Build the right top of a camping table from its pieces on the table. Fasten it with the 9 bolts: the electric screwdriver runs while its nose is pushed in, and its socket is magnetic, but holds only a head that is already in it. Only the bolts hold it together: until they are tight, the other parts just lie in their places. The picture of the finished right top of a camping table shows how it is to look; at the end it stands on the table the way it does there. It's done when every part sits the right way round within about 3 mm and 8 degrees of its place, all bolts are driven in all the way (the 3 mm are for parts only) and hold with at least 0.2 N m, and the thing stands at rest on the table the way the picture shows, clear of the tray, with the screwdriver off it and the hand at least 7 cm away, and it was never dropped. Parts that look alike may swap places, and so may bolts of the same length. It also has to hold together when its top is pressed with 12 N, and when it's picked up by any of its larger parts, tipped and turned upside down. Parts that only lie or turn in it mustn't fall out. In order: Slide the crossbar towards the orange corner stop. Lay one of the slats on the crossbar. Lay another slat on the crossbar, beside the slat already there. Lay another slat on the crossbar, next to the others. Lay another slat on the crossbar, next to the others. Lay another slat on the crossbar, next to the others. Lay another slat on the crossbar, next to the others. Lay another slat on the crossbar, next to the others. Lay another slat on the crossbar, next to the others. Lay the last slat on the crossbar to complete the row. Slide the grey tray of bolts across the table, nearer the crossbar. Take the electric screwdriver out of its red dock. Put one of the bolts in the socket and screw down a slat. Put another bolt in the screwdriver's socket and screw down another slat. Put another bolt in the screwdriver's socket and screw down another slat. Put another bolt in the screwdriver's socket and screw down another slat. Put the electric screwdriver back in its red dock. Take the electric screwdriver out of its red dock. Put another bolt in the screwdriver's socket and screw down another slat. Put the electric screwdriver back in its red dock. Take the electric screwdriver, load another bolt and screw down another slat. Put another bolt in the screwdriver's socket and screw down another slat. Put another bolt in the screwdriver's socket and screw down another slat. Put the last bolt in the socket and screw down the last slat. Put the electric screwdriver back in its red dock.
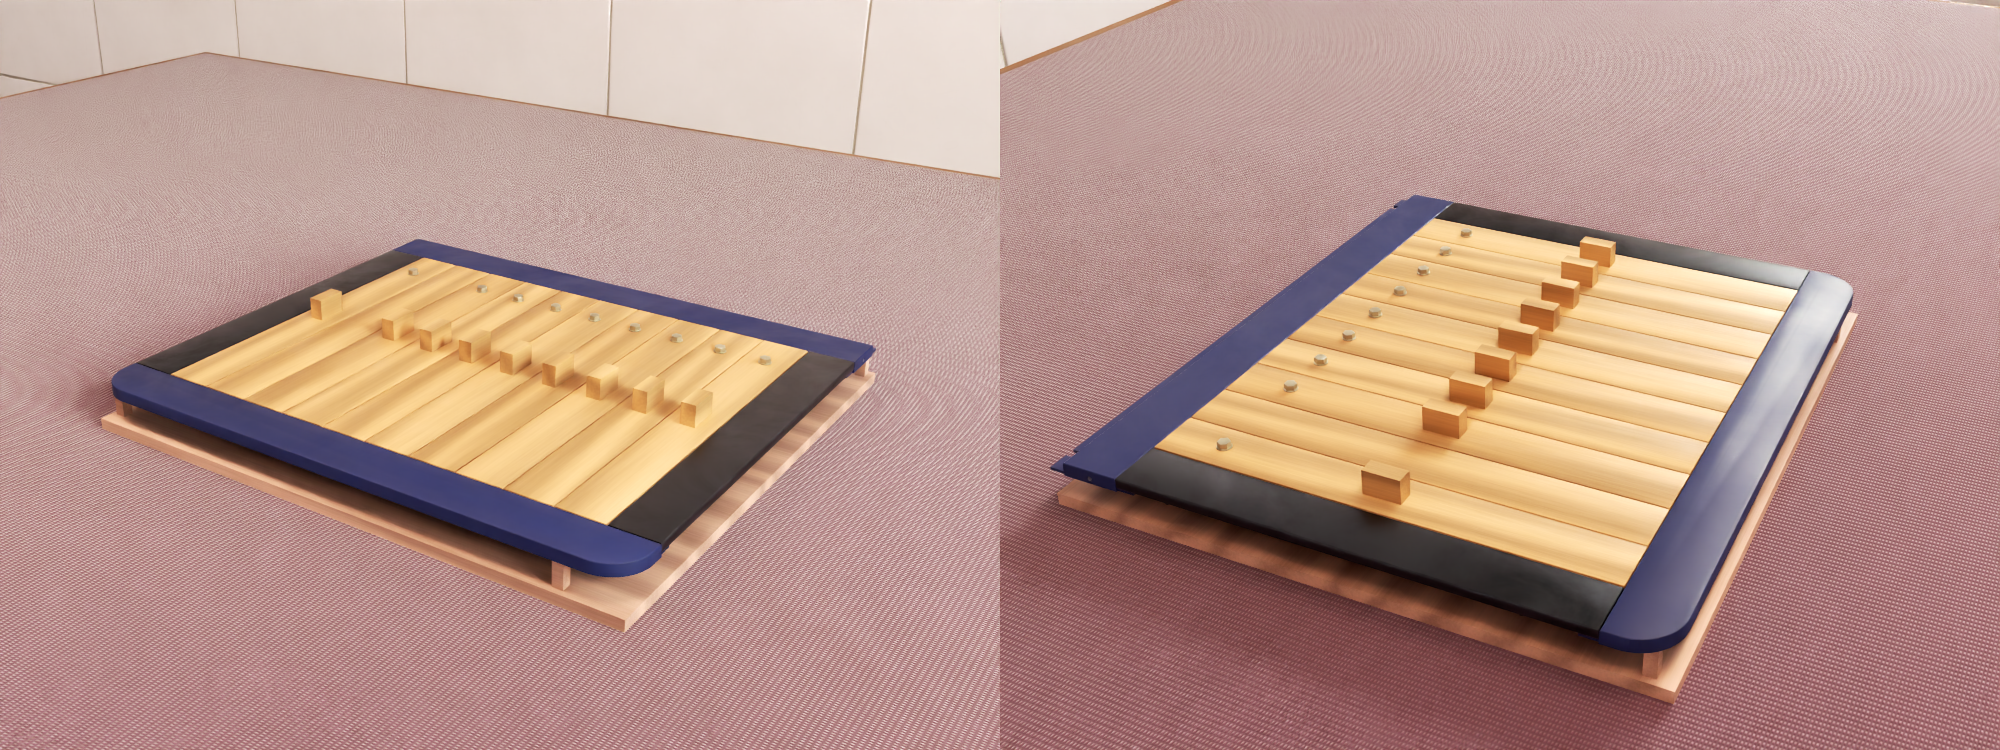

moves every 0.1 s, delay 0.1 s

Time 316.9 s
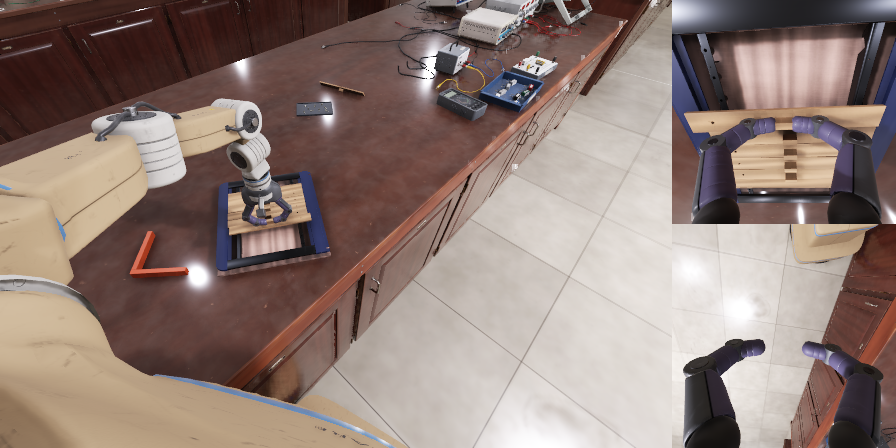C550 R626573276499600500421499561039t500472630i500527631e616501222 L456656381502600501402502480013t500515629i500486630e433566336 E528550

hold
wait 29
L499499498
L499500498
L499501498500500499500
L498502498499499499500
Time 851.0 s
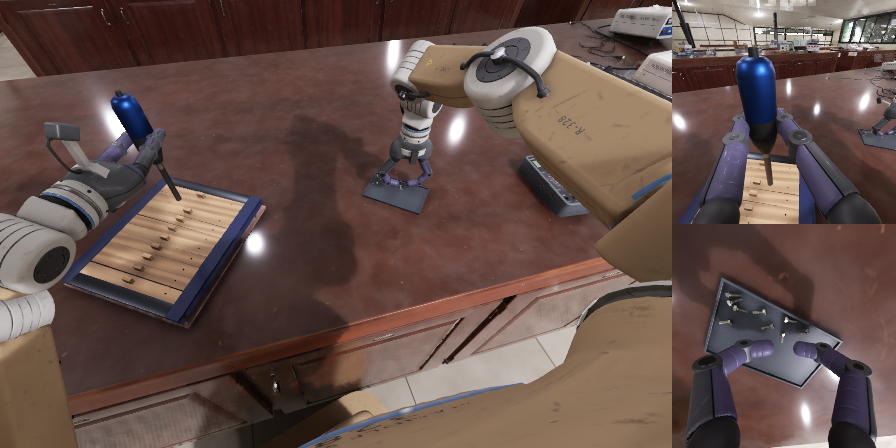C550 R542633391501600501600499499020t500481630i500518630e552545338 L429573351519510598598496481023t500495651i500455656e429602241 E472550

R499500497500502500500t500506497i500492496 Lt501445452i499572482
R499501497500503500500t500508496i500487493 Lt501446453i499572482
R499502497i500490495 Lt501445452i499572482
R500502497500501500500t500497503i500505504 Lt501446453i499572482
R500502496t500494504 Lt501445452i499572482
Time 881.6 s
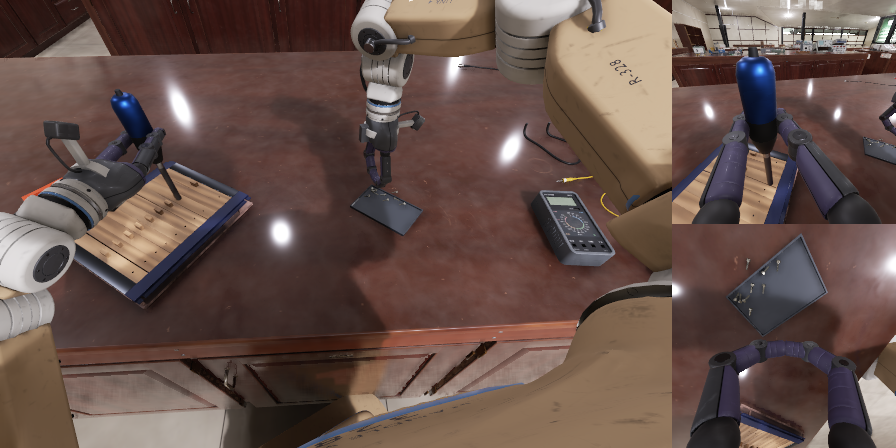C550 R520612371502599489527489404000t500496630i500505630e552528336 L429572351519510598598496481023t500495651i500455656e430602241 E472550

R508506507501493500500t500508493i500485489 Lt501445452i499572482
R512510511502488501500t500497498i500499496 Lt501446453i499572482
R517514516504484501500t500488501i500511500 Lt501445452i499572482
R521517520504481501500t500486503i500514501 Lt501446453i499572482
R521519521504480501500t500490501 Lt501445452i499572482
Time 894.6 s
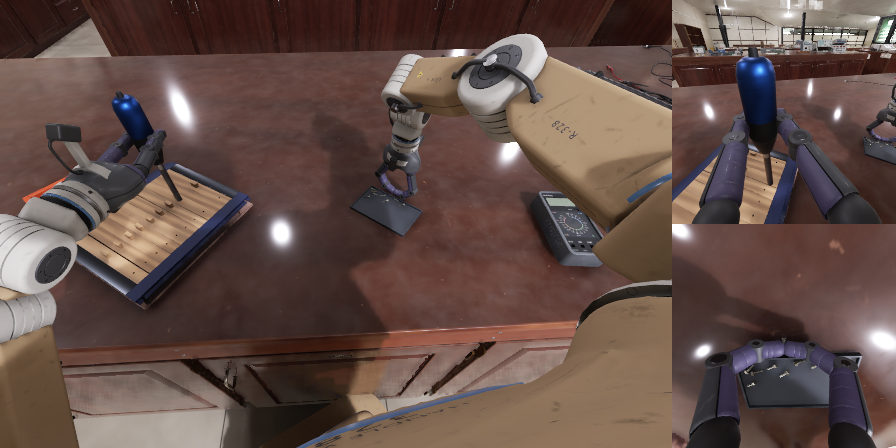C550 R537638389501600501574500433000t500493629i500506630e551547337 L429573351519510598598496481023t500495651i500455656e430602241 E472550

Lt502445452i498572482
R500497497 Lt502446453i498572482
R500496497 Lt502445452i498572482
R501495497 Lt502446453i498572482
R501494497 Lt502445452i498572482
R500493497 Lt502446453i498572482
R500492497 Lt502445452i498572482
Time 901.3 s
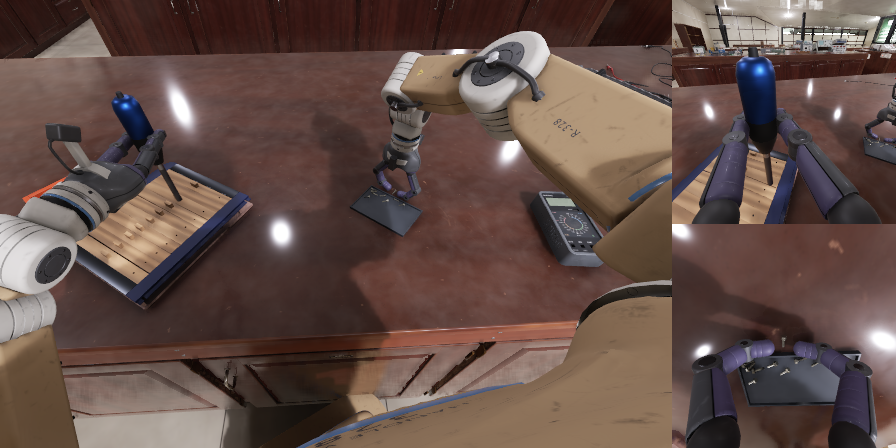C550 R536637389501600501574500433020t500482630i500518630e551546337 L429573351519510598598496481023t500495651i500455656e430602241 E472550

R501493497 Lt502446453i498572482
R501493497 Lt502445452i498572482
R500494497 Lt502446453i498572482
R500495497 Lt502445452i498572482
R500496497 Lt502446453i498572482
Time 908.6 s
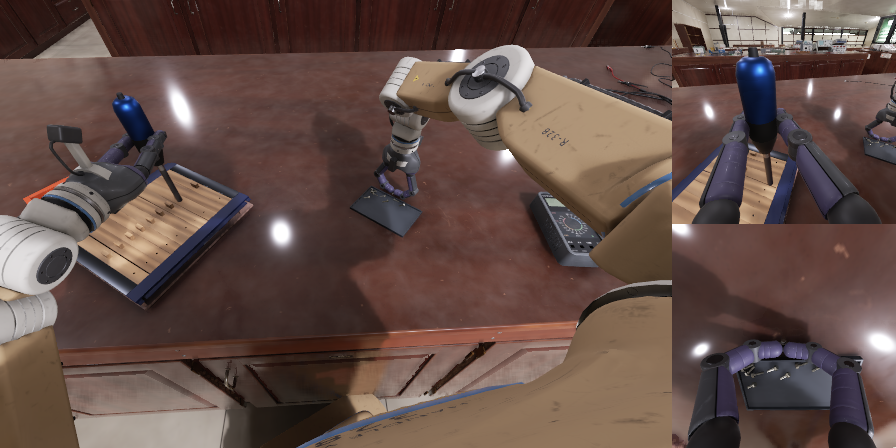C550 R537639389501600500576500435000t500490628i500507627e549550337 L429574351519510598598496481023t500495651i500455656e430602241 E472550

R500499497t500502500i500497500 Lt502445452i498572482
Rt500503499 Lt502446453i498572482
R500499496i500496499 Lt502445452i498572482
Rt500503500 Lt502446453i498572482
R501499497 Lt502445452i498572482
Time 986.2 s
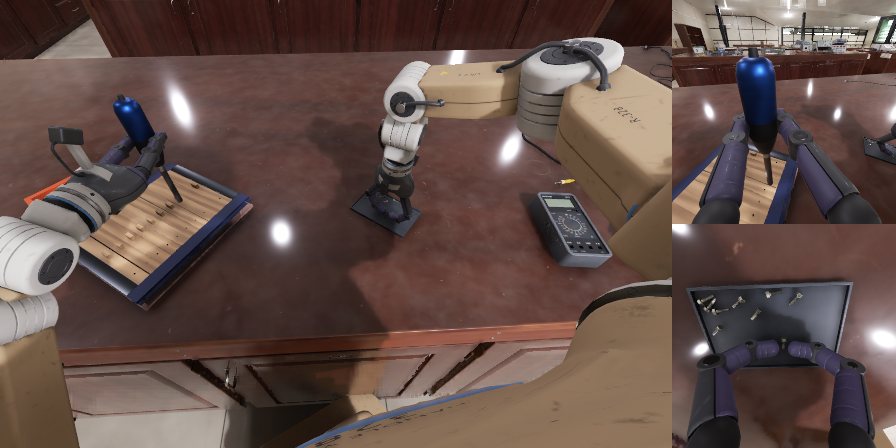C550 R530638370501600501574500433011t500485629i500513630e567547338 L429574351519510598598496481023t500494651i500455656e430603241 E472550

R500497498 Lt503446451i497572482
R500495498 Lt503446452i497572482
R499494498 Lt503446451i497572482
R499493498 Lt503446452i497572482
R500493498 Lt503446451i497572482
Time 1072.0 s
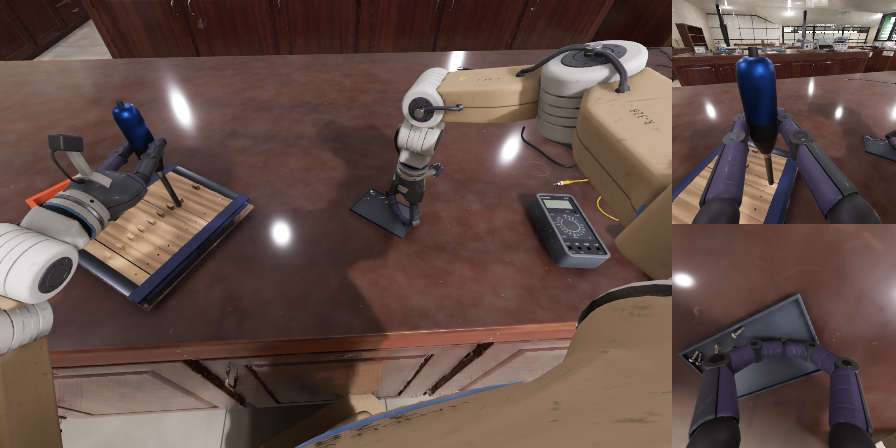C550 R538640370502600501541500409000t500492628i500506629e573547337 L429575350518511598598497482023t500495651i500456656e426604238 E472550

R500499498i500492496 Lt505445451i495571482
R500498498t500505497 Lt505445452i495571482
Lt505445451i495571482
Ri500492495 Lt505445452i495571482
Lt505445451i495571482
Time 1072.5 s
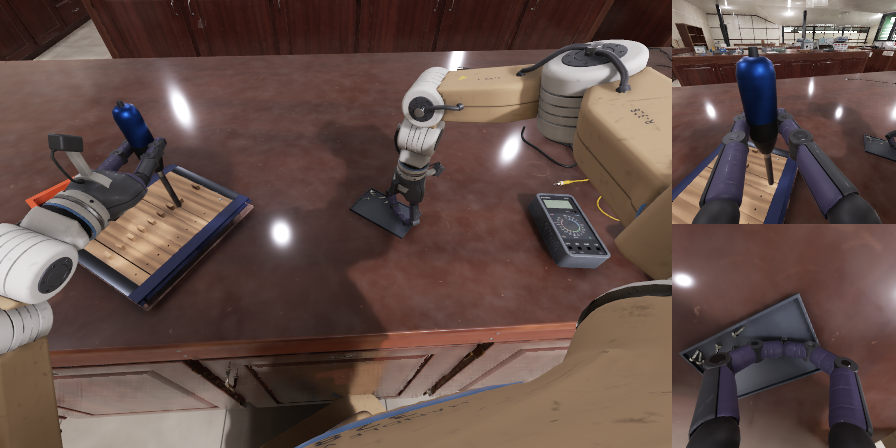C550 R538640370502600500541500409000t500492628i500506629e573547337 L429575350518511598598497482023t500495651i500456656e426604238 E472550

Lt505445452i495571482
Rt500502500i500496498 Lt505445451i495571482
R500498499i500497499 Lt505445452i495571482
Lt505445451i495571482
R500498498i500496498 Lt505445452i495571482
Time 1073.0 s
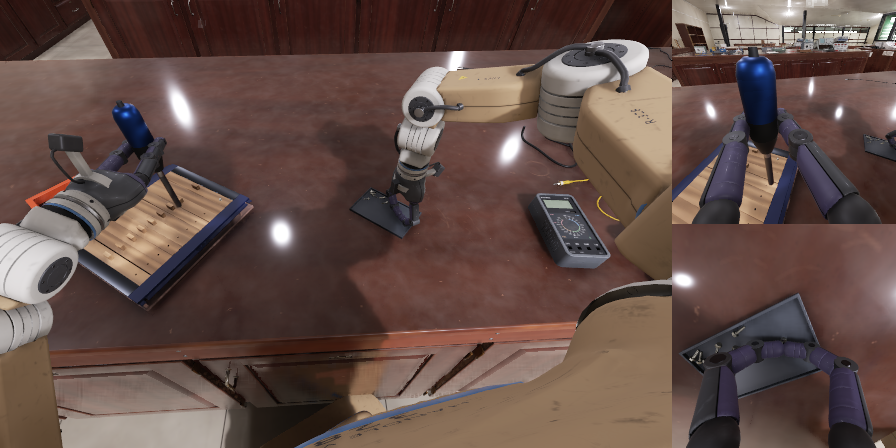C550 R538640370502600500541500409000t500493629i500506629e573547337 L429575350518511598598497482023t500495651i500456656e426604238 E472550

R500497498t500501499i500497498 Lt505445451i495571482
R500496498 Lt505445452i495571482
R500495499t500502499i500496497 Lt505445451i495571482
R500494499i500496498 Lt505445452i495571482
R500493499 Lt505445451i495571482
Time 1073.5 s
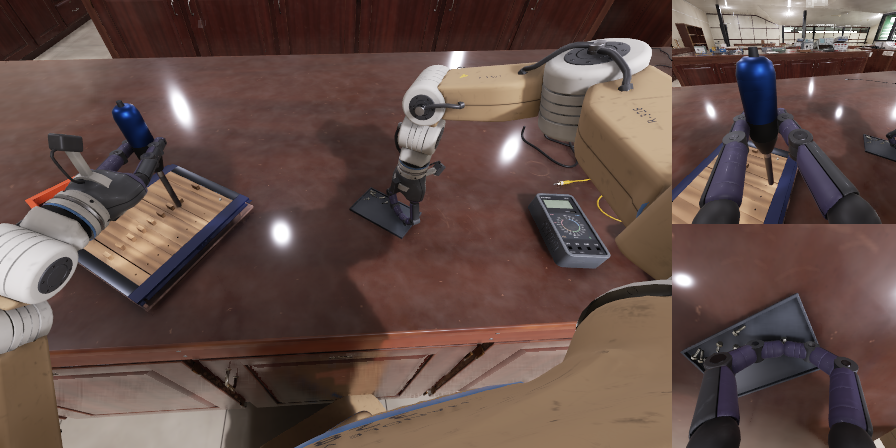C550 R538639370502600500541500409000t500493629i500506629e574546337 L429575350518511598598497482023t500495651i500456656e426604238 E472550

R500492498 Lt505445452i495571482
R500493498 Lt505445451i495571482
R500494498 Lt505445452i495571482
Lt505445451i495571482
Lt505445452i495571482
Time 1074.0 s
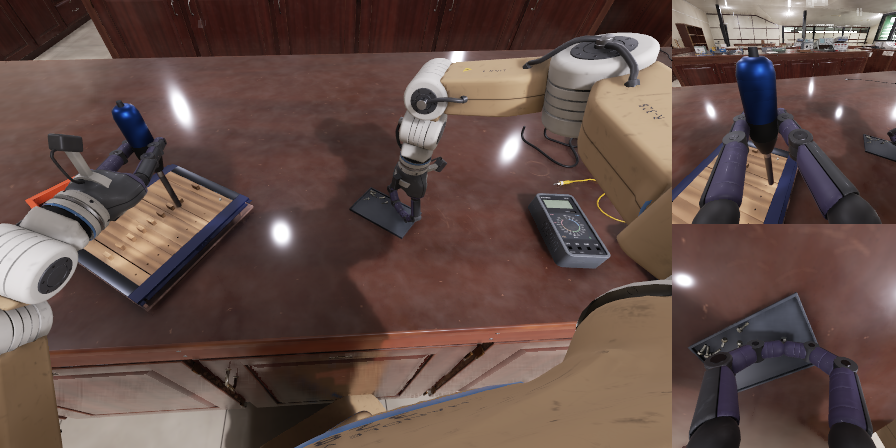C550 R538636370502600501541500409000t500493629i500506629e574545337 L429575350518511598598497482023t500495651i500456656e426604238 E472550

Lt505445451i495571482
Lt505445452i495571482
Lt505445451i495571482
Lt505445452i495571482
Lt505445451i495571482
Lt505445452i495571482
Lt505445451i495571482
Lt505445452i495571482
Lt505445451i495571482
Lt505445452i495571482
Lt505445451i495571482
Lt505445452i495571482
Lt505445451i495571482
Ri500496497 Lt505445452i495571482
Lt505445451i495571482
Lt505445452i495571482
Lt505445451i495571482
Lt505445452i495571482
Lt505445451i495571482
Lt505445452i495571482
Lt505445451i495571482
Lt505445452i495571482
Lt505445451i495571482
Lt505445452i495571482
Lt505445451i495571482
Lt505445452i495571482
Lt505445451i495571482
Lt505445452i495571482
Lt505445451i495571482
Lt505445452i495571482
Lt505445451i495571482
Lt505445452i495571482
Lt505445451i495571482
Lt505445452i495571482
Rt500502500 Lt505445451i495571482
Lt505445452i495571482
Lt505445451i495571482
Ri500495497 Lt505445452i495571482
Lt505445451i495571482
Lt505445452i495571482
Lt505445451i495571482
Lt505445452i495571482
Lt505445451i495571482
Lt505445452i495571482
Lt505445451i495571482
Lt505445452i495571482
Lt505445451i495571482
Lt505445452i495571482
Lt505445451i495571482
Lt505445452i495571482
Lt505445451i495571482
Lt505445452i495571482
Lt505445451i495571482
Lt505445452i495571482
Lt505445451i495571482
Lt505445452i495571482
Lt505445451i495571482
Lt505445452i495571482
Lt505445451i495571482
Lt505445452i495571482
Lt505445451i495571482
Lt505445452i495571482
Lt505445451i495571482
Lt505445452i495571482
Lt505445451i495571482
Lt505445452i495571482
Lt505445451i495571482
Lt505445452i495571482
Lt505445451i495571482
Lt505445452i495571482
Lt505445451i495571482
Lt505445452i495571482
Lt505445451i495571482
Lt505445452i495571482
Ri500495496 Lt505445451i495571482
Lt505445452i495571482
Lt505445451i495571482
Lt505445452i495571482
Lt505445451i495571482
R500497499 Lt505445452i495571482
R499495499 Lt505445451i495571482
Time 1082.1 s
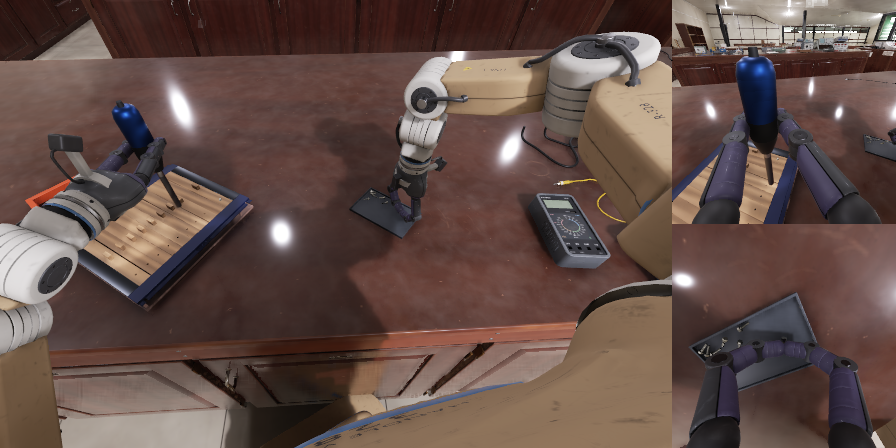C550 R538636370502600500541500409000t500493629i500506630e574545337 L429575350518511598598497482023t500495651i500456656e426604238 E472550

R499493498500503500500 Lt505445452i495571482
R497491496499506500500 Lt505445451i495571482
R495490493498511500500e495492501 Lt505445452i495571482
R493488490498516500500 Lt505445451i495571482e499502503
R491487488497521500500e493489501 Lt505445452i495571482
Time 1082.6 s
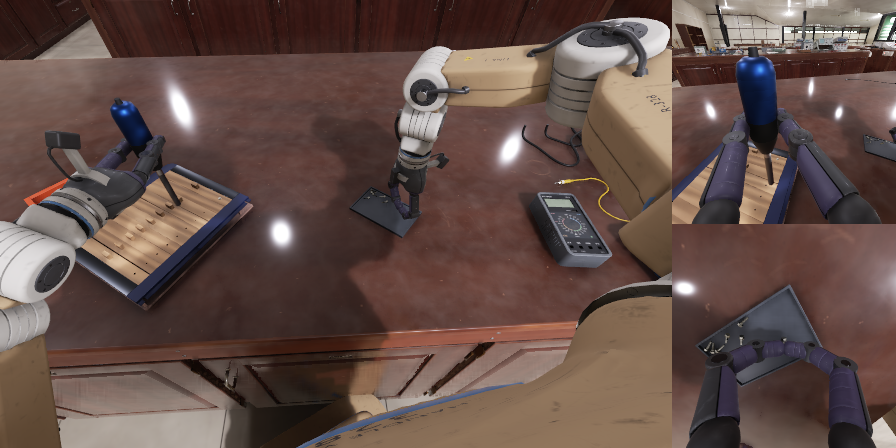C550 R537631368502600499530498405000t500493629i500506630e574541337 L429574349518511598598497482023t500495651i500456656e425602239 E472550

R487485488496525501500e490488501 Lt505445451i495571482
R485489485495531501500 Lt505445452i495571482e499500501
R480489484495535501500e492497501 Lt505445451i495571482
R477490483494539502500e492495501 Lt505445452i495571482e498502503
R474488486493540504500 Lt505445451i495571482
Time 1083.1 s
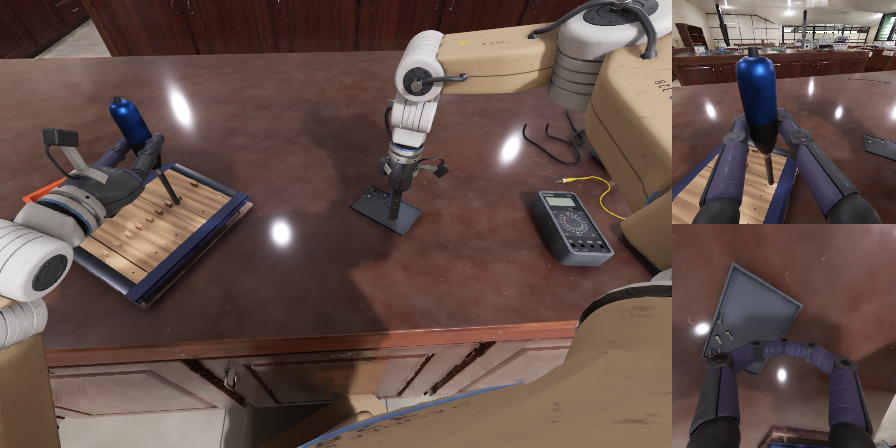C550 R529624361497600492478491403000t500493629i500506630e572536337 L429573349518511598598497482023t500495651i500456656e425602239 E472550

R470488487493540506500 Lt505445452i495571482
R469492489492539507500 Lt505445451i495571482
R466490493492538508500 Lt505445452i495571482
R464491496490538510500 Lt505445451i495571482
R463492499489537511500 Lt505445452i495571482
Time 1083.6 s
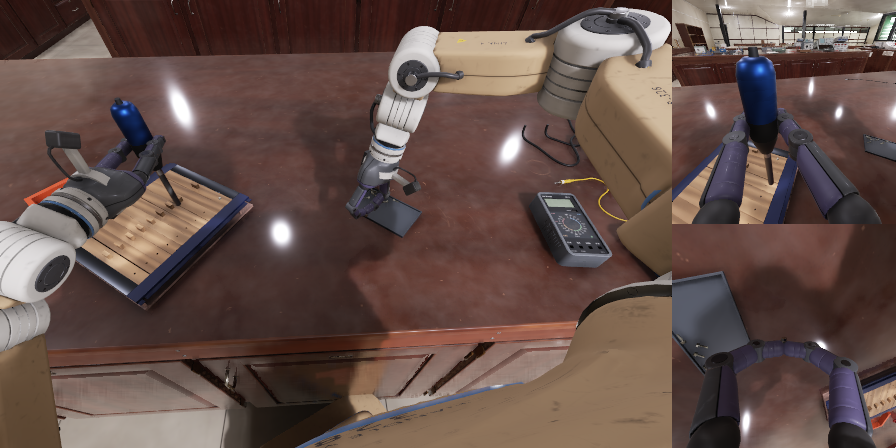C550 R512622357477597487422474443000t500493629i500506630e571540337 L429574350518511598598497482023t500495651i500456656e426603239 E472550

R463494502489536512500t500501500 Lt505445451i495571482
R463496504488535512500 Lt505445452i495571482
R462497506486535512500 Lt505445451i495571482
R464498507485533512500 Lt505445452i495571482
R465500508485532511500 Lt505445451i495571482
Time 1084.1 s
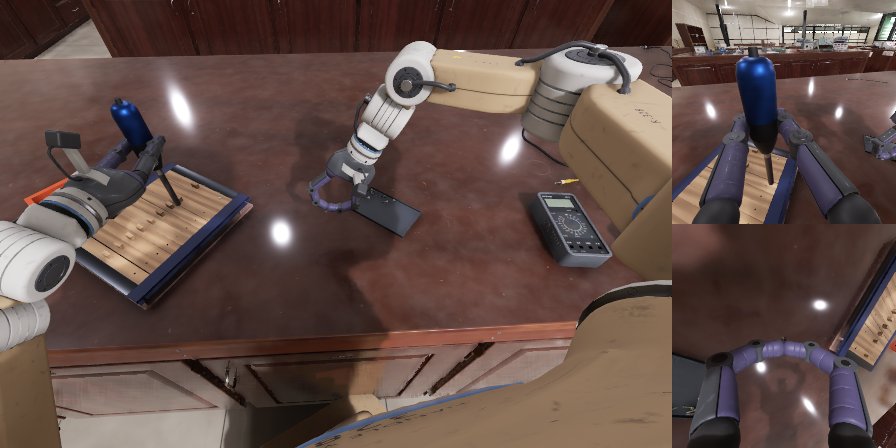C550 R492620360451586489413451507000t500493629i500506630e571548337 L429574350518511598598497482023t500495651i500456656e426603239 E472550

R466502509484532511500 Lt505445452i495571482
R466503508484532511500 Lt505445451i495571482
R465504507483532511500 Lt505445452i495571482
R465504506483532510500 Lt505445451i495571482
R466505505483531510500 L498499501500501499500t505445452i495571482
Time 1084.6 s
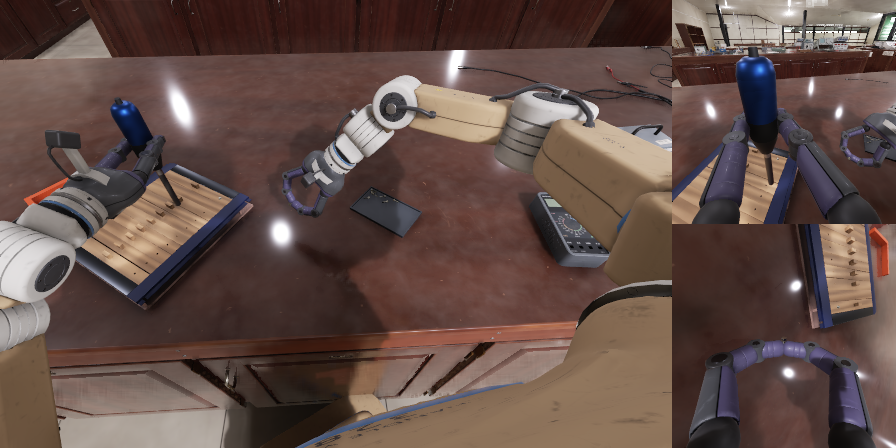C550 R472622365431572501449450570000t500493629i500506630e565562335 L429574350518511598598497482023t500495651i500456656e426603239 E472550

R467505505484529510500e485522493 L497501504499503497500t505445451i495571482
R468505503486527510500 L496503508498504494500t505445452i495571482
R469505501487525511500 L495504511498506492500t505445451i495571482
R470505499488523511500i500494496 L493507515497508490500t505445452i495571482
R471503499489521511500 L491509519496510488500t505445451i495571482
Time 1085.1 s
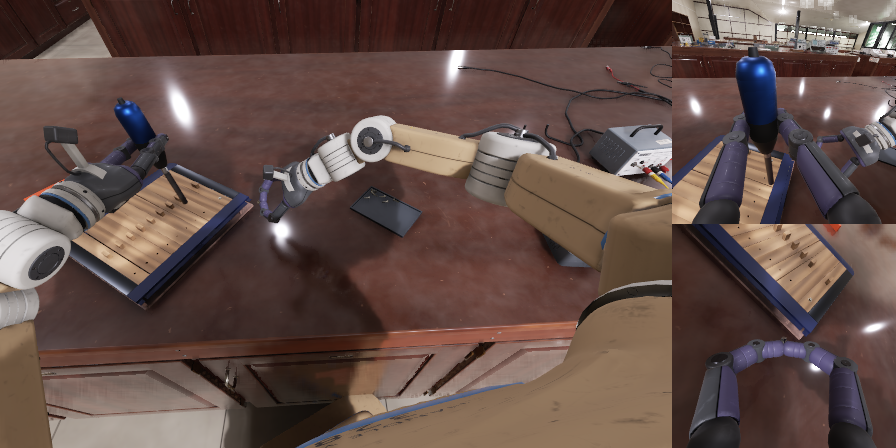C550 R455625367422561517497469595000t500493629i500505629e557574331 L427577355528512595595484474023t500495651i500456656e421599244 E472550

R472502497490519511500 L491510520496510487500t505445452i495571482
R472502496491517512500 L491510520496510488500t505445451i495571482
R473503495492515512500 L492511517497509489500t505445452i495571482
R474503495494513511500e480515485 L493512514497508490500t505445451i495571482
R478503495495511510500 L495513511497506492500t505445452i495571482
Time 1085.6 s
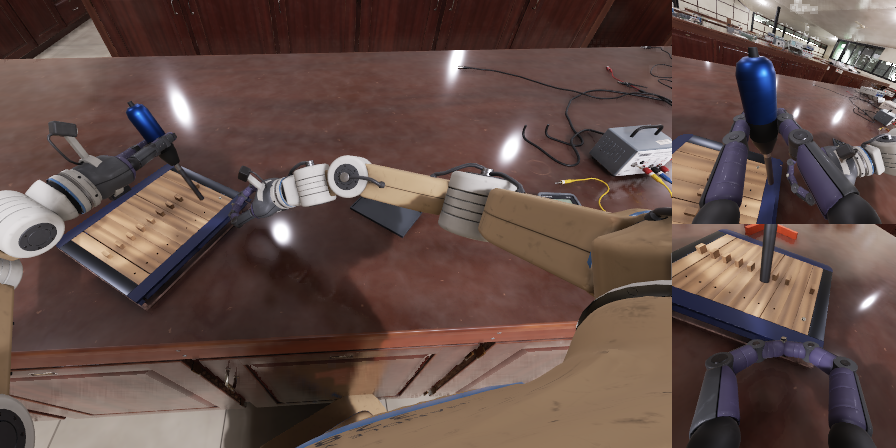C550 R442627367419550530527486595000t500493629i500505630e551583325 L424583365545510589585465461023t500495651i500456656e413588252 E472550

R482504495496509509500 L496512508498504495500t505445451i495571482
R486505495496507507500 L498511503499502497500t505445452i495571482
R489504496497505506500 L499509500t505445451i495571482
R492505497498504505500 L500507498t505445452i495571482
R495505498 L501505497t505445451i495571482
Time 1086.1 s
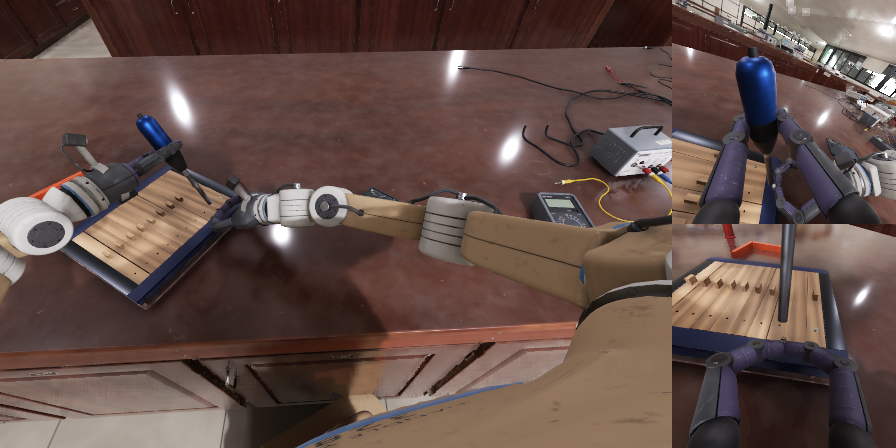C550 R434630365417542537540498592000t500493629i500505629e543589319 L422591369551508586579457457023t500495651i500456656e407575259 E472550

R498504498 L501502497t505445452i495571482
R500502498 L502501497t505445451i495571482
R501500498500501501500 Lt505445452i495571482
Lt505445451i495571482
R501498499 Lt505445452i495571482
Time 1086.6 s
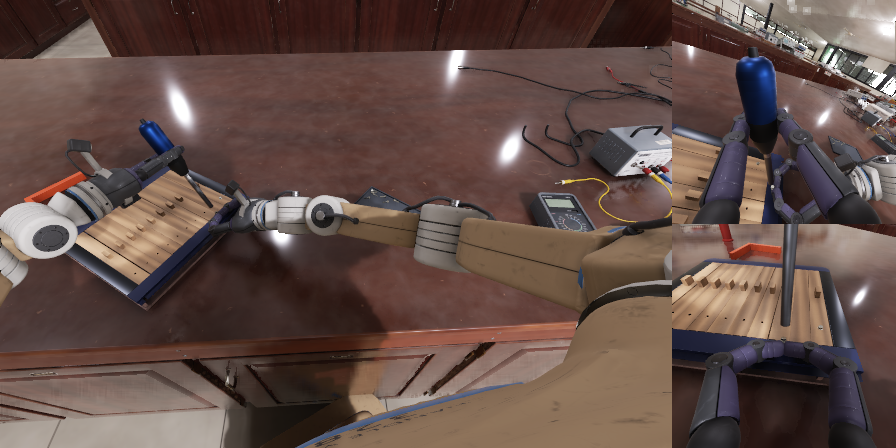C550 R433632365417540539542500591000t500493629i500505629e541590316 L422593369551508586580457457023t500495651i500456656e406572260 E472550

Lt505445451i495571482
Lt505445452i495571482
Lt505445451i495571482
Lt505445452i495571482
Lt505445451i495571482
Lt505445452i495571482
Lt505445451i495571482
Lt505445452i495571482
Lt505445451i495571482
Lt505445452i495571482
Lt505445451i495571482
Lt505445452i495571482
Lt505445451i495571482
Lt505445452i495571482
Lt505445451i495571482
Lt505445452i495571482
Lt505445451i495571482
Lt505445452i495571482
Lt505445451i495571482
Lt505445452i495571482
Lt505445451i495571482
Lt505445452i495571482
Lt505445451i495571482
Lt505445452i495571482
Lt505445451i495571482
Lt505445452i495571482
Lt505445451i495571482
Lt505445452i495571482
Lt505445451i495571482
Lt505445452i495571482
Lt505445451i495571482
Lt505445452i495571482
Lt505445451i495571482
Lt505445452i495571482
Lt505445451i495571482
Lt505445452i495571482
Lt505445451i495571482
Lt505445452i495571482
Lt505445451i495571482
Lt505445452i495571482
Lt505445451i495571482
Lt505445452i495571482
Lt505445451i495571482
Lt505445452i495571482
Lt505445451i495571482
Lt505445452i495571482
Lt505445451i495571482
L502497496t505445452i495571482
L503498496t505445451i495571482
L504500496t505445452i495571482
L504500495t505445451i495571482
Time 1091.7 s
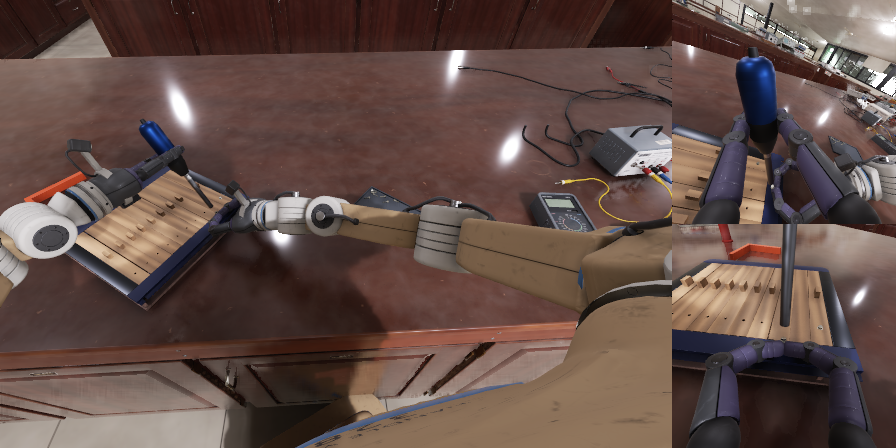C550 R433632365417540539542500591000t500493629i500505629e541590316 L422593369551508586580457457023t500495651i500456656e407573260 E472550

L504500495t505445452i495571482
L503499496t505445451i495571482
Lt505445452i495571482
Lt505445451i495571482
L502497496t505445452i495571482
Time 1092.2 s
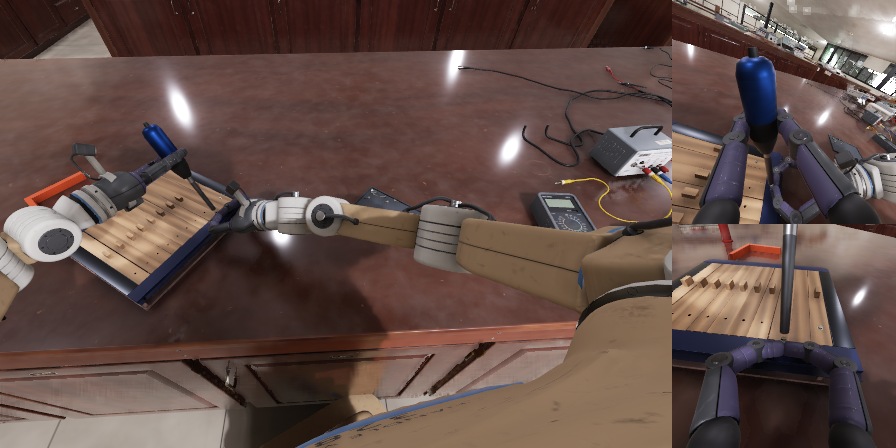C550 R433632365417540539542500591000t500493629i500505629e541590316 L423594369551508586580457457023t500495651i500456656e407574259 E472550

Lt505445451i495571482
Lt505445452i495571482
Lt505445451i495571482
Lt505445452i495571482
Lt505445451i495571482
Lt505445452i495571482
Lt505445451i495571482
Lt505445452i495571482
Lt505445451i495571482
Lt505445452i495571482
Lt505445451i495571482
Lt505445452i495571482
Lt505445451i495571482
Lt505445452i495571482
Lt505445451i495571482
Lt505445452i495571482
Lt505445451i495571482
Lt505445452i495571482
Lt505445451i495571482
L503498496t505445452i495571482
L503499496t505445451i495571482
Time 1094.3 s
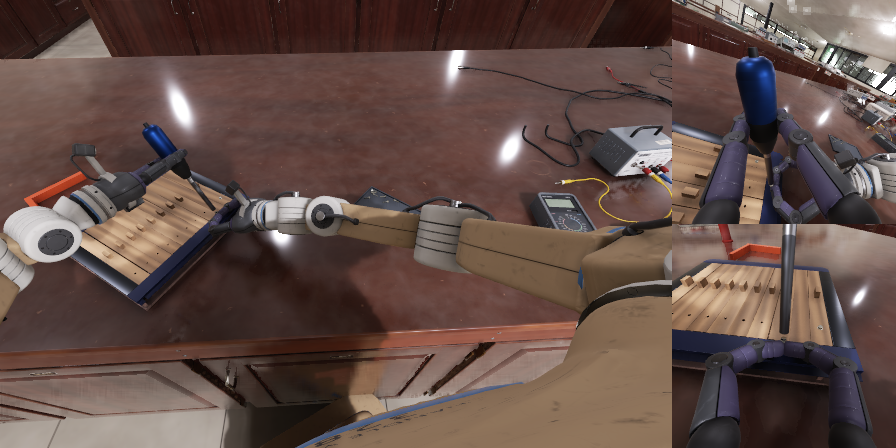C550 R433632365417540539542500591000t500493629i500505629e541590316 L423595368551508586580457457023t500495651i500456656e407575259 E472550

L503500496t505445452i495571482
L503499496t505445451i495571482
L503499496t505445452i495571482
L503499496t505445451i495571482
L503499497t505445452i495571482
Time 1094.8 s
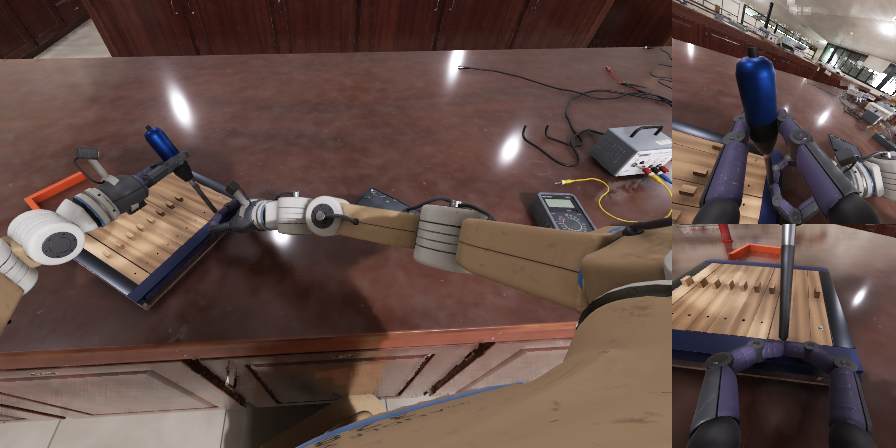C550 R433632365417540539542500591000t500493629i500505629e541590316 L423596368550508586580457457023t500495651i500456656e408576258 E472550

L503500496t505445451i495571482
R501497499 L503501496t505445452i495571482
L504502496t505445451i495571482
L504503496t505445452i495571482
L504503495t505445451i495571482
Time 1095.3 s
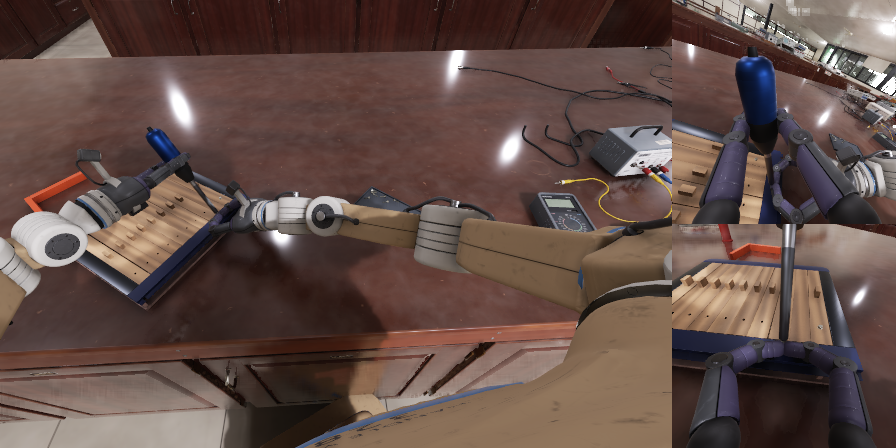C550 R433632365417540539542500591000t500493629i500505630e541590316 L424597368550508586580458457023t500495651i500456656e408576259 E472550

L504503495t505445452i495571482
Lt505445451i495571482
Rt500502499 L504502496t505445452i495571482
Ri500496498 Lt505445451i495571482
Ri500497499 Lt505445452i495571482
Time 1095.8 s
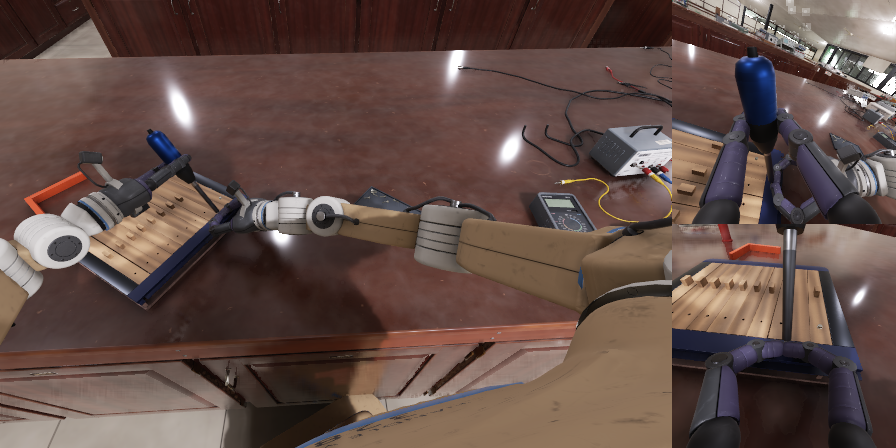C550 R433632365417540539542500591000t500493629i500504629e541590316 L424597368550508586580458457023t500495651i500456656e408576259 E472550

L503499496t505445451i495571482
L502496496t505445452i495571482
Lt505445451i495571482
L502498496t505445452i495571482
Lt505445451i495571482
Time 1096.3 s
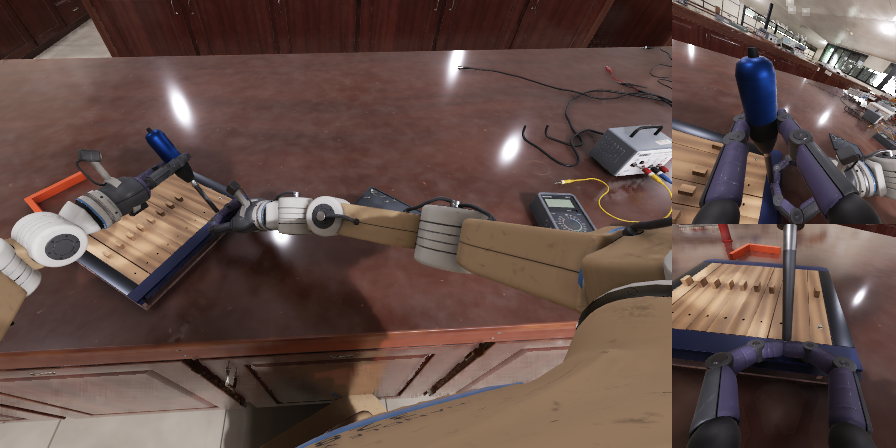C550 R433632365417540539542500591000t500493630i500504629e541590316 L424597368550508586580458457023t500495651i500456656e408576258 E472550

Rt500503498 Lt505445452i495571482
Lt505445451i495571482
Lt505445452i495571482
Lt505445451i495571482
Lt505445452i495571482
Lt505445451i495571482
Lt505445452i495571482
Lt505445451i495571482
L502497497t505445452i495571482
L501496497t505445451i495571482
L500493498t505445452i495571482
L499490498t505445451i495571482
L499489498t505445452i495571482
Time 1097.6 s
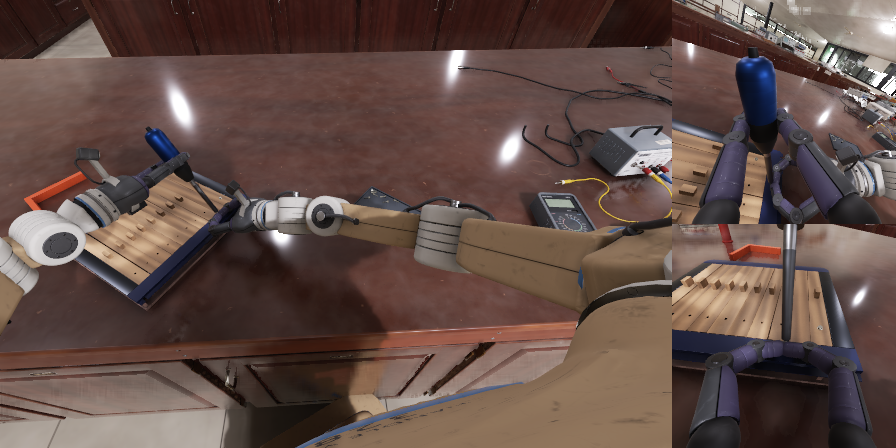C550 R433632365417540539542500591000t500493630i500504629e541590316 L423595368551508586580457457023t500495651i500456656e407575259 E472550

L499490497t505445451i495571482
L500492497t505445452i495571482
R501499499 L501495497t505445451i495571482
Lt505445452i495571482
Lt505445451i495571482
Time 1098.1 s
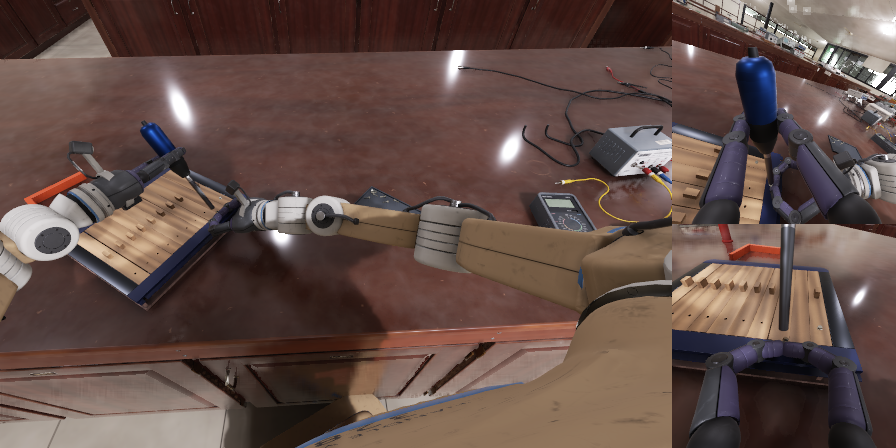C550 R433632365417540539542500591000t500493630i500504629e541590316 L422593368551508586580457457023t500495651i500456656e407575259 E472550

Lt505445452i495571482
Lt505445451i495571482
Lt505445452i495571482
Lt505445451i495571482
Lt505445452i495571482
Lt505445451i495571482
Lt505445452i495571482
Lt505445451i495571482
Lt505445452i495571482
Lt505445451i495571482
Lt505445452i495571482
Lt505445451i495571482
Lt505445452i495571482
Lt505445451i495571482
Lt505445452i495571482
Lt505445451i495571482
Lt505445452i495571482
Lt505445451i495571482
Lt505445452i495571482
Lt505445451i495571482
Lt505445452i495571482
Lt505445451i495571482
Lt505445452i495571482
Lt505445451i495571482
Lt505445452i495571482
Lt505445451i495571482
Lt505445452i495571482
Lt505445451i495571482
Lt505445452i495571482
Lt505445451i495571482
Lt505445452i495571482
Lt505445451i495571482
Lt505445452i495571482
Lt505445451i495571482
Lt505445452i495571482
Lt505445451i495571482
Lt505445452i495571482
Lt505445451i495571482
Lt505445452i495571482
Lt505445451i495571482
Lt505445452i495571482
Lt505445451i495571482
Lt505445452i495571482
Lt505445451i495571482
Lt505445452i495571482
Lt505445451i495571482
Lt505445452i495571482
Lt505445451i495571482
Lt505445452i495571482
Lt505445451i495571482
Lt505445452i495571482
Lt505445451i495571482
Lt505445452i495571482
Lt505445451i495571482
Lt505445452i495571482
Lt505445451i495571482
Lt505445452i495571482
Lt505445451i495571482
Lt505445452i495571482
Lt505445451i495571482
Lt505445452i495571482
Lt505445451i495571482
Lt505445452i495571482
Lt505445451i495571482
Lt505445452i495571482
Lt505445451i495571482
Lt505445452i495571482
Lt505445451i495571482
Lt505445452i495571482
Lt505445451i495571482
Lt505445452i495571482
Lt505445451i495571482
Lt505445452i495571482
Lt505445451i495571482
Lt505445452i495571482
Lt505445451i495571482
Lt505445452i495571482
Lt505445451i495571482
Lt505445452i495571482
Lt505445451i495571482
Lt505445452i495571482
Lt506445451i495571482
Lt505445452i495571482
Lt506445451i495571482
Lt505445452i495571482
Lt506445451i495571482
Lt505445452i495571482
Lt506445451i495571482
Lt505445452i495571482
Lt506445451i495571482
Lt505445452i495571482
Lt506445451i495571482
Lt506445452i495571482
Lt506445451i495571482
Lt506445452i495571482
Lt506445451i495571482
Lt506445452i495571482
Lt506445451i495571482
Lt506445452i495571482
Lt506445451i495571482
Lt506445452i495571482
Lt506445451i495571482
Lt506445452i495571482
Lt506445451i495571482
Lt506445452i495571482
Lt506445451i495571482
Lt506445452i495571482
Lt506445451i495571482
Lt506445452i495571482
Lt506445451i495571482
Lt506445452i495571482
Lt506445451i495571482
Lt506445452i495571482
Lt506445451i495571482
Lt506445452i495571482
Lt506445451i495571482
Lt506445452i495571482
Lt506445451i495571482
Lt506445452i495571482
Lt506445451i495571482
Lt506445452i495571482
Lt506445451i495571482
Lt506445452i495571482
Lt506445451i495571482
Lt506445452i495571482
Lt506445451i495571482
Lt506445452i495571482
Lt506445451i495571482
Lt506445452i495571482
Lt506445451i495571482
Lt506445452i495571482
Lt506445451i495571482
Lt506445452i495571482
Lt506445451i495571482
Lt506445452i495571482
Lt506445451i495571482
Lt506445452i495571482
Lt506445451i495571482
Lt506445452i495571482
Lt506445451i495571482
Lt506445452i495571482
Lt506445451i495571482
Lt506445452i495571482
Lt506445451i495571482
Lt506445452i495571482
Lt506445451i495571482
Lt506445452i495571482
Lt506445451i495571482
Lt506445452i495571482
Lt506445451i495571482
Lt506445452i495571482
Lt506445451i495571482
Lt506445452i495571482
Lt506445451i495571482
Lt506445452i495571482
Lt506445451i495571482
Lt506445452i495571482
Lt506445451i495571482
Lt506445452i495571482
Lt506445451i495571482
Lt506445452i495571482
Lt506445451i495571482
Lt506445452i495571482
Lt506445451i495571482
Lt506445452i495571482
Lt506445451i495571482
Lt506445452i495571482
Lt506445451i495571482
Lt506445452i495571482
Lt506445451i495571482
Lt506445452i495571482
Lt506445451i495571482
Lt506445452i495571482
Lt506445451i495571482
Lt506445452i495571482
Lt506445451i495571482
Lt506445452i495571482
Lt506445451i495571482
Lt506445452i495571482
Lt506445451i495571482
Lt506445452i495571482
Lt506445451i495571482
Lt506445452i495571482
Lt506445451i495571482
Lt506445452i495571482
Lt506445451i495571482
Lt506445452i495571482
Lt506445451i495571482
Lt506445452i495571482
Lt506445451i495571482
Lt506445452i495571482
Lt506445451i495571482
Lt506445452i495571482
Lt506445451i495571482
Lt506445452i495571482
Lt506445451i495571482
Lt506445452i495571482
Lt506445451i495571482
Lt506445452i495571482
Lt506445451i495571482
Lt506445452i495571482
Lt506445451i495571482
Lt506445452i495571482
Lt506445451i495571482
Lt506445452i495571482
Lt506445451i495571482
Lt506445452i495571482
Lt506445451i495571482
Lt506445452i495571482
Lt506445451i495571482
Lt506445452i495571482
Lt506445451i495571482
Lt506445452i495571482
Lt506445451i494571482
Lt506445452i494571482
Lt506445451i494571482
L502497498499500501500t506445452i494571482
L503497499498499501500t506445451i494571482
L504497500497498502500t506445452i494571482
L504498501496497502500t506445451i494571482
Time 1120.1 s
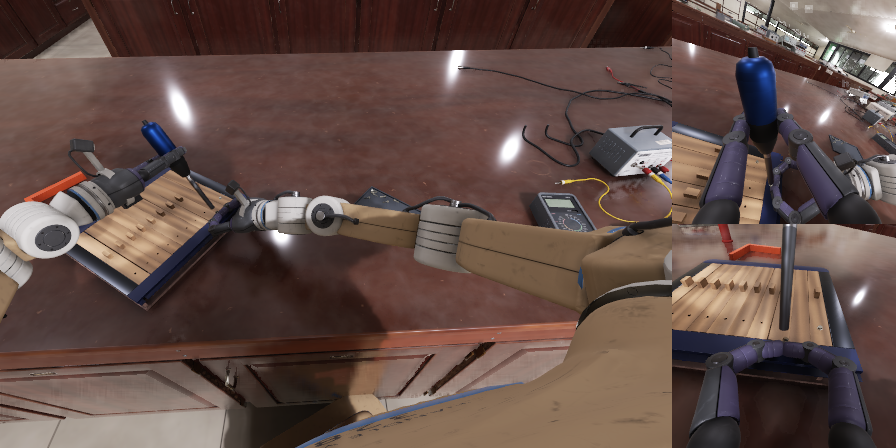C550 R433632365417540539542500591000t500493630i500504629e541590316 L423594369550510586580457459023t500495651i500456656e407575259 E472550

L505497504495497503500t506445452i494571482
L505498505494496503500t506445451i494571482
L504498505494496503500t506445452i494571482
L504498504495496503500t506445451i494571482
L504498505495496503500t506445452i494571482
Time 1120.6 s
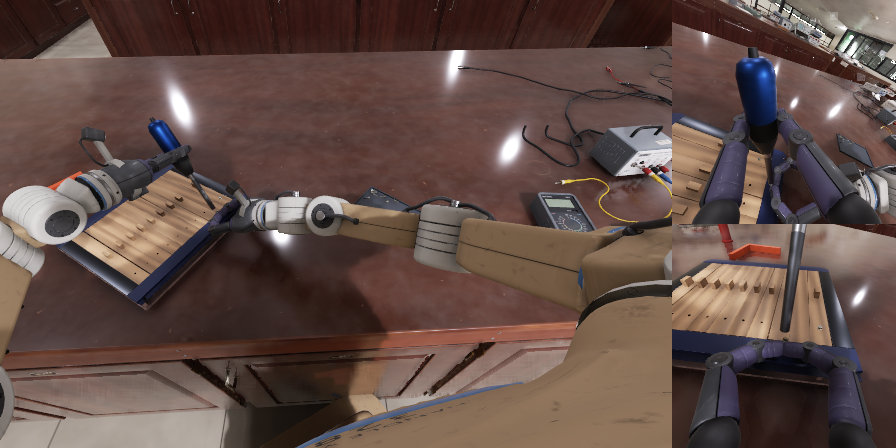C550 R433632365417540539542500591000t500493630i500504629e541590316 L424594372543522588585457469023t500495651i500456656e412578259 E472550

L504499505494496503500t506445451i494571482
L503498504494496503500t506445452i494571482
L504498503495496503500t506445451i494571482
L503498501t506445452i494571482
L501498500499498501500t506445451i494571482
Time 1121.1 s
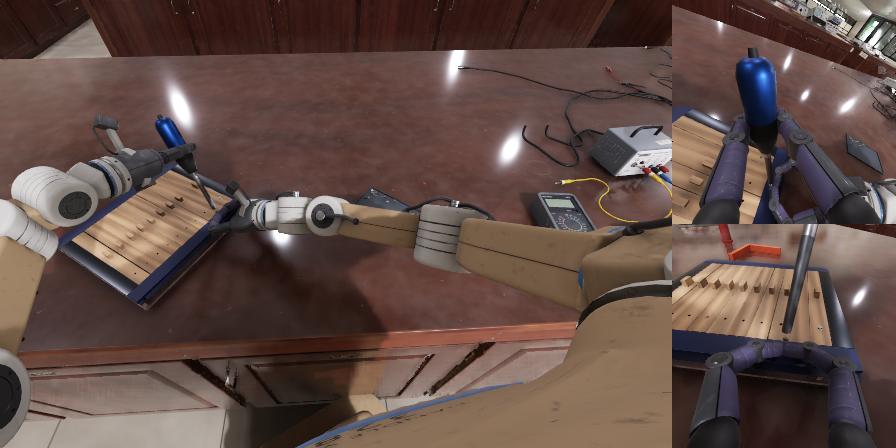C550 R433632365417540539542500591000t500493630i500504629e541590316 L426595375536532588589459478023t500495651i500456656e415578260 E472550

L501498499499499501500t506445452i494571482
Lt506445451i494571482
Lt506445452i494571482
L500497498t506445451i494571482
Lt506445452i494571482
Lt506445451i494571482
Lt506445452i494571482
Lt506445451i494571482
Lt506445452i494571482
Lt506445451i494571482
Lt506445452i494571482
Lt506445451i494571482
Lt506445452i494571482
Lt506445451i494571482
Lt506445452i494571482
Lt506445451i494571482
Lt506445452i494571482
Lt506445451i494571482
Lt506445452i494571482
Lt506445451i494571482
Lt506445452i494571482
Lt506445451i494571482
Lt506445452i494571482
Lt506445451i494571482
Lt506445452i494571482
Lt506445451i494571482
Lt506445452i494571482
Lt506445451i494571482
Lt506445452i494571482
Lt506445451i494571482
Lt506445452i494571482
Lt506445451i494571482
Lt506445452i494571482
Lt506445451i494571482
Lt506445452i494571482
Lt506445451i494571482
Lt506445452i494571482
Lt506445451i494571482
Lt506445452i494571482
Lt506445451i494571482
Lt506445452i494571482
Lt506445451i494571482
Lt506445452i494571482
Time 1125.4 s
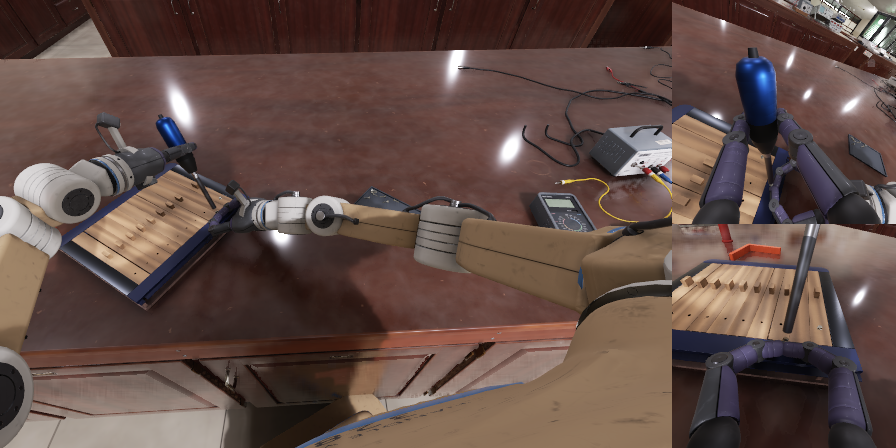C550 R433632365417540539542500591000t500493630i500504629e541590316 L426595375535533588589459480023t500495651i500456656e415578261 E472550

Lt506445451i494571482
Lt506445452i494571482
Lt506445451i494571482
L501498498t506445452i494571482
L502499497t506445451i494571482
L503500497t506445452i494571482
L502501497t506445451i494571482
L501500497t506445452i494571482
L501499497t506445451i494571482
Lt506445452i494571482
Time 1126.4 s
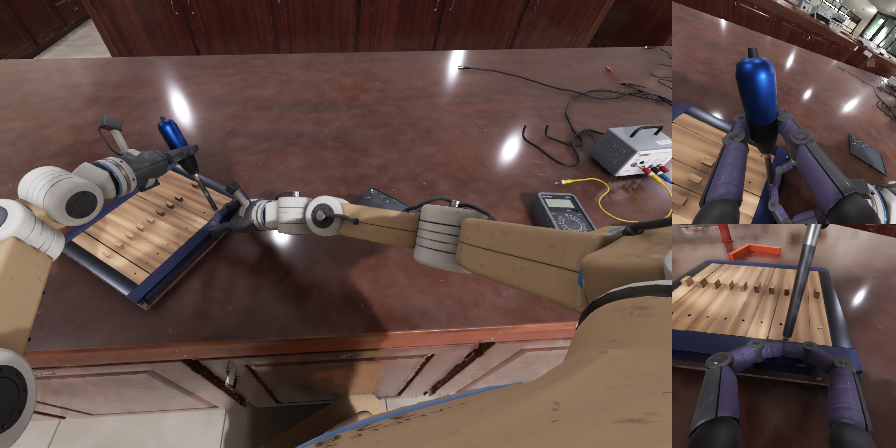C550 R433632365417540539542500591000t500493630i500504629e541590316 L426596375535533588589459480023t500495651i500456656e416578260 E472550

Lt506445451i494571482
Lt506445452i494571482
Lt506445451i494571482
Lt506445452i494571482
Lt506445451i494571482
Lt506445452i494571482
Lt506445451i494571482
Lt506445452i494571482
Lt506445451i494571482
Lt506445452i494571482
Lt506445451i494571482
Lt506445452i494571482
Lt506445451i494571482
Lt506445452i494571482
Lt506445451i494571482
Lt506445452i494571482
Lt506445451i494571482
Lt506445452i494571482
Lt506445451i494571482
Lt506445452i494571482
Lt506445451i494571482
Lt506445452i494571482
Lt506445451i494571482
Lt506445452i494571482
Lt506445451i494571482
Lt506445452i494571482
Lt506445451i494571482
Lt506445452i494571482
Lt506445451i494571482
Lt506445452i494571482
Lt506445451i494571482
Lt506445452i494571482
Lt506445451i494571482
Lt506445452i494571482
Lt506445451i494571482
Lt506445452i494571482
Lt506445451i494571482
Lt506445452i494571482
Lt506445451i494571482
Lt506445452i494571482
Lt506445451i494571482
L501498497t506445452i494571482
Lt506445451i494571482
L501499497t506445452i494571482
Lt506445451i494571482
